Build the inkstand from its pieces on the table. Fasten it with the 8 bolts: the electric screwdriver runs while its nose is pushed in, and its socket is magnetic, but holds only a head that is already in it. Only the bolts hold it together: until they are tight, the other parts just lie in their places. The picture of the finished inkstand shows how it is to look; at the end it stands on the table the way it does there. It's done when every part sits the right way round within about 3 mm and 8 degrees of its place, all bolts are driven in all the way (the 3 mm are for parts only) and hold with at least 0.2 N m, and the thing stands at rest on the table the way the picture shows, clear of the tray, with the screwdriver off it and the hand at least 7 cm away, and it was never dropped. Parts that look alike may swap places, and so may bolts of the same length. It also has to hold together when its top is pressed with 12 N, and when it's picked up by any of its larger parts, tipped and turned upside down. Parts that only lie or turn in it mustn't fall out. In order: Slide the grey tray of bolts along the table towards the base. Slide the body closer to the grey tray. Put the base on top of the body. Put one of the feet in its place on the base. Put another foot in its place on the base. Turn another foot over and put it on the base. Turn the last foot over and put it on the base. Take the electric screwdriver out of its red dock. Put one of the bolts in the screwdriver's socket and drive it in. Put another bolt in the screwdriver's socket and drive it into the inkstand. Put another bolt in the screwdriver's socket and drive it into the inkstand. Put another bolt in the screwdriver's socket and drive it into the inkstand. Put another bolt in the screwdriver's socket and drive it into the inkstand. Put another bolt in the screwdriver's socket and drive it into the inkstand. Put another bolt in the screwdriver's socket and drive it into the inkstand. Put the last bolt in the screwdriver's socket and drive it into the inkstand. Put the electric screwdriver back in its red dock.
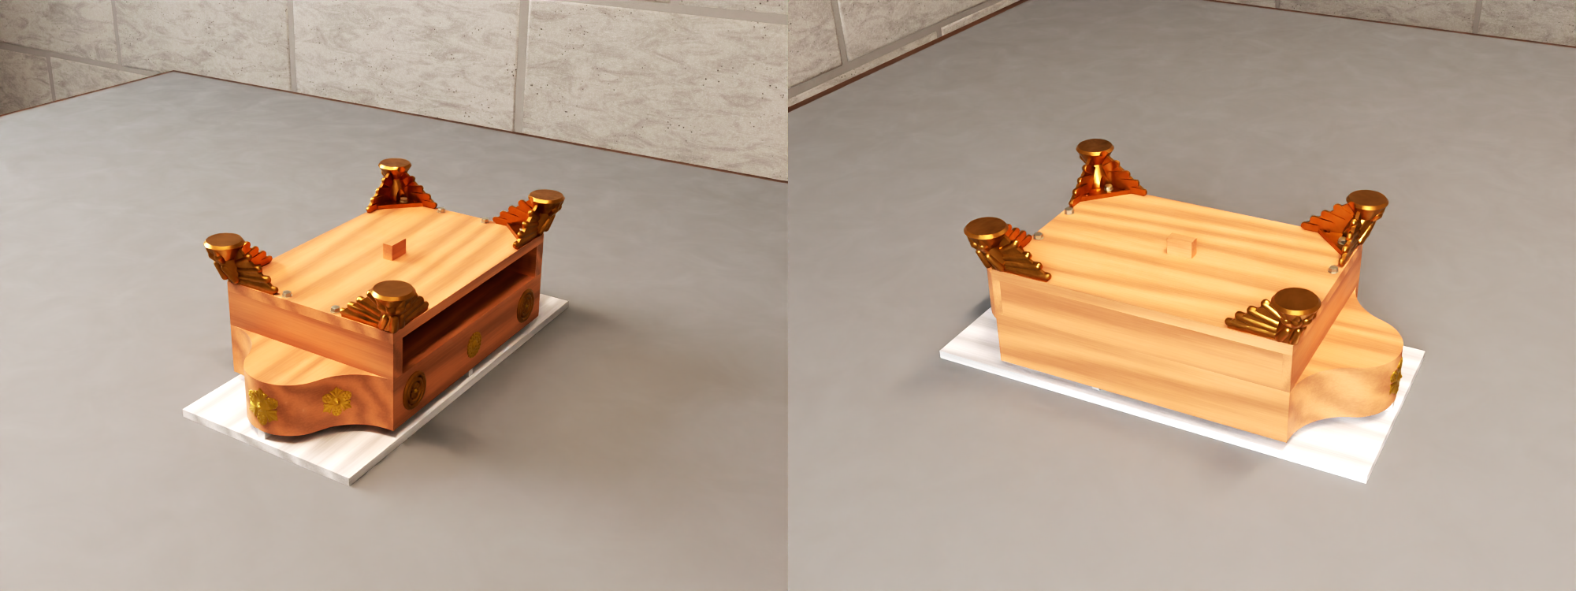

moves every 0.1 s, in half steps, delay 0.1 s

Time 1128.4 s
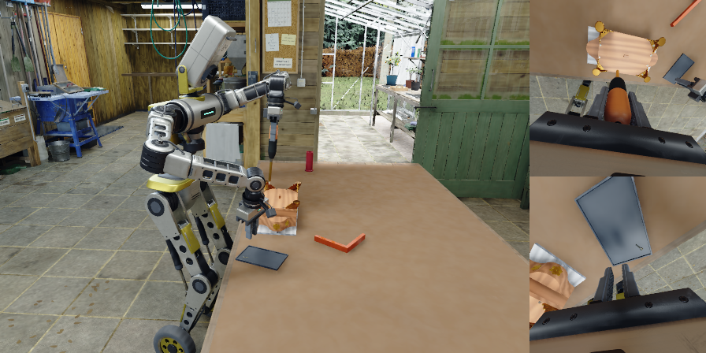C519 R489644522494598518447513416016e424569502 L508583608494600493486492401034e519532684

R489532463479446488500 L496526530522490496500
R492526471483458491505 L499536516510496497500
R494518478487472493500 L499532508
R499510486492482495500e498494498 L498522504
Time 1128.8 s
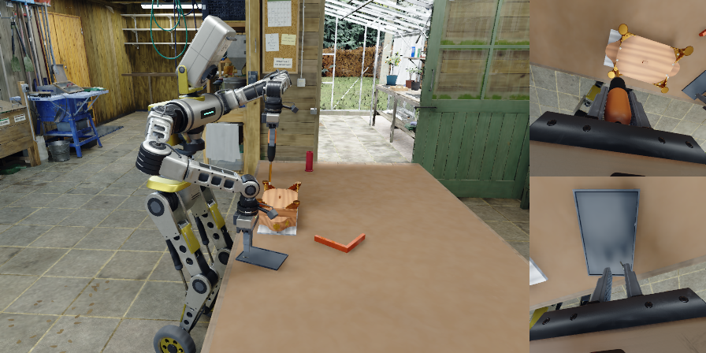C519 R486651514499600502483502402021e421570501 L508589614497600506493506400034e519531682

hold
hold
hold
hold
hold
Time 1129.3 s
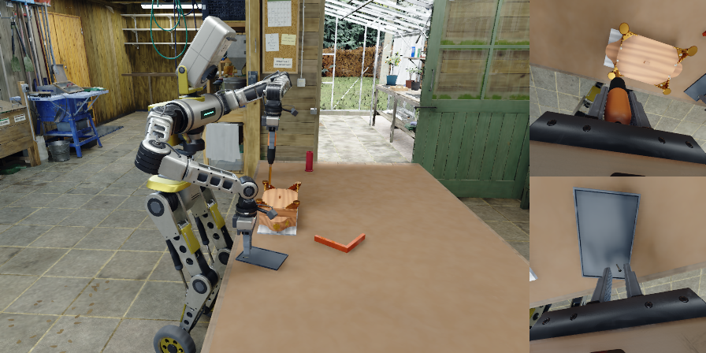C519 R486652513500600500488500401021e421569501 L507591614497600506493506400034e519532682

L500498500502500500500
hold
hold
hold
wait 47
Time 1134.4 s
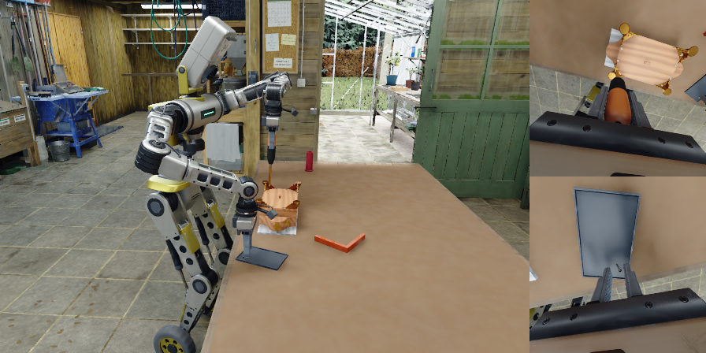C519 R486652513500600500488500401021e421569501 L508591614497600507493507400034e519532682

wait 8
L498500502
L496502502
L496504502
L496504502
L498502502
